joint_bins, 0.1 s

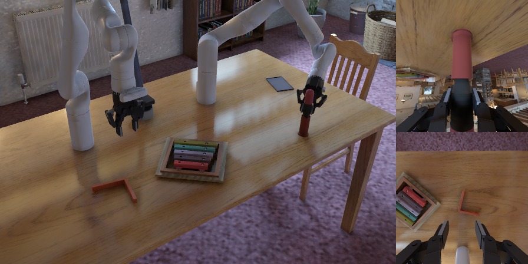R joints 21 15 26 92 -7 75 7, 469 -326 301, 0 0 -100, 0 -100 0, 48. L joints -50 54 0 88 -57 77 -36, 542 503 127, 44 -75 -50, 86 50 0, 35. Camera 1621 -916 1126, -66 51 -55, 60 80 2

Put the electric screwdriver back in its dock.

128 128 128 128 128 128 128 145 128 128 128 128 128 128 128 186
